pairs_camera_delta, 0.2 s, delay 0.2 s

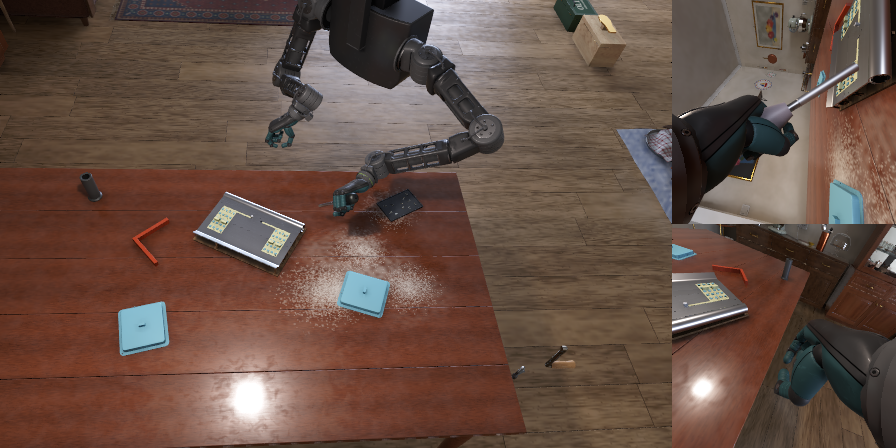R -208 -281 1839, -6 79 61, -100 0 -10, 3, tips 17 34 106, 18 61 108, 6 44 74, -10 40 66. L 20 -15 1580, -11 99 -6, 84 13 53, 0, tips 36 -62 103, 19 -34 72, 5 -34 71, -9 -30 65. Base. Camera 1419, 8 -59 -80

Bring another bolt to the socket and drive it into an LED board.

R: position x=+0 y=+0 z=+0 rotation rx=+0.0 ry=+0.0 rz=+0.0 grip=-1 thumb thumb_x=+0 thumb_y=+1 thumb_z=+0 index index_x=-1 index_y=+0 index_z=+0 middle middle_x=+0 middle_y=-1 middle_z=+0 ring ring_x=+0 ring_y=+1 ring_z=+0 | L: position x=+75 y=-11 z=+56 rotation rx=+12.9 ry=-13.0 rz=+0.1 thumb thumb_x=-1 thumb_y=-2 thumb_z=-1 index index_x=+2 index_y=-9 index_z=-16 middle middle_x=+0 middle_y=-11 middle_z=-16 ring ring_x=-1 ring_y=-13 ring_z=-11 | base forward=+0 left=+0 turn_left=+0.0
